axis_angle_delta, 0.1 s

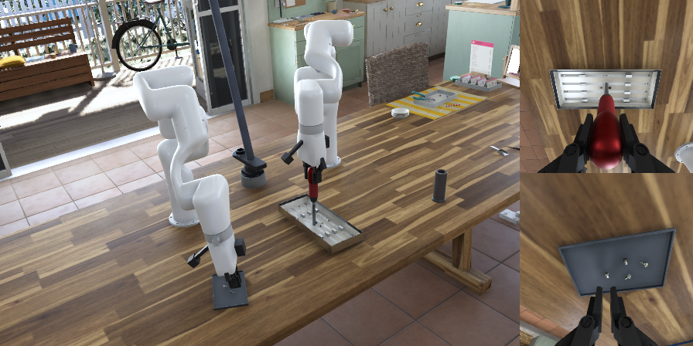R 523 -398 57, 9 12 -99, -81 59 0, 10. L 410 -18 206, 0 -1 -100, -100 7 0, 35. Camera 1476 -857 920, -76 46 -46, 55 83 -8

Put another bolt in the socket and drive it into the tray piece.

left position: -0.1 0.1 -0.4; rotation: 0.25 0.97 0.00 0.4; gripper: 0.0
